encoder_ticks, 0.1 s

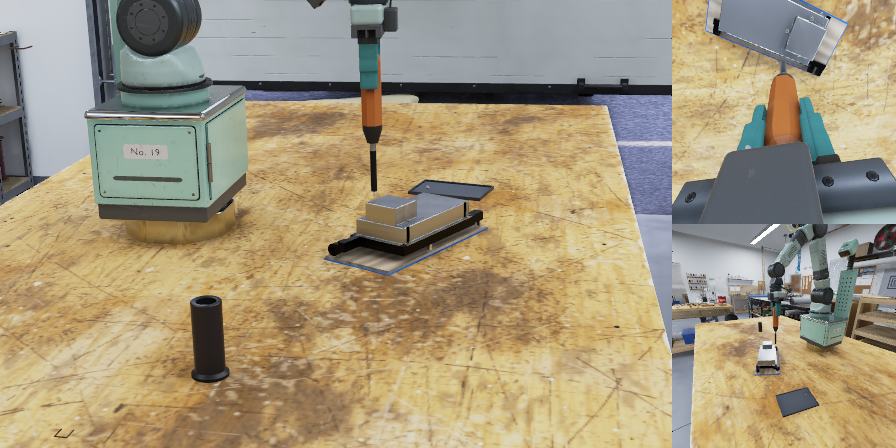R joints 0 13 -3 127 2 40 -8, 359 -46 282, 1 0 -100, 7 -100 0, 32. Camera 637 -1728 570, -19 94 -30, 98 19 -2
2043,2196,2009,3488,2068,2503,1955,32

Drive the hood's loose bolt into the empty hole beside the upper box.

2079,2196,1987,3519,2069,2475,1931,0
